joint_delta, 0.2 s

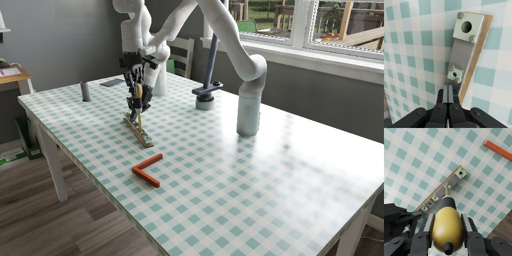R joints 30 41 -34 70 22 74 60, 440 77 980, 1 1 -100, 85 53 2, 36. L joints 84 44 29 113 28 15 -1, 396 -48 815, 50 0 -87, -87 0 -50, 0. Camera 981 1032 1339, -59 -68 -44, -76 65 -1

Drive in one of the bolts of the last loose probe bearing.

R499504500505499495499490 L498515501500500487497500
